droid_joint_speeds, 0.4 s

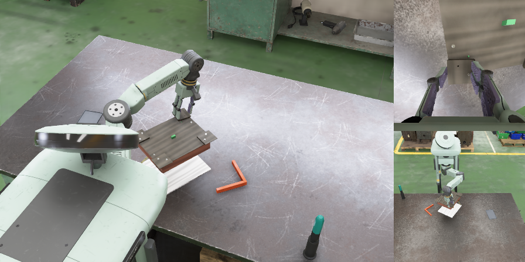R joints -37 107 87 66 78 110 97, 814 58 211, -12 13 -98, -79 59 18, 51. Torso joints 616. Base. Camera -470 -560 1448, 67 29 -69, 39 -92 -1

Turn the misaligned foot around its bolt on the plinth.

[0.01, 0.00, 0.00, -0.01, 0.00, 0.00, 0.00, 0.63, 0.000, 0.000, 0.000, 0.000]
